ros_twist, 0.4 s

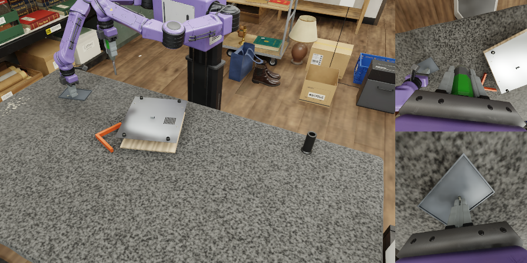R 552 -384 16, 3 -1 -100, 12 99 0, 2. L 424 -166 274, -2 0 -100, 18 98 0, 33. Base. Camera 1252 941 919, -62 -45 -65, -60 80 1

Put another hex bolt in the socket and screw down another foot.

right_twist: {linear: {x: -0.001, y: -0.003, z: 0.063}, angular: {x: 0.00, y: 0.00, z: 0.00}}
right_gripper: {position: 0.001}
left_twist: {linear: {x: 0.000, y: 0.000, z: 0.000}, angular: {x: 0.00, y: 0.00, z: 0.00}}
left_gripper: {position: 0.023}
cmd_vel: {linear: {x: 0.000, y: 0.000}, angular: {z: 0.000}}
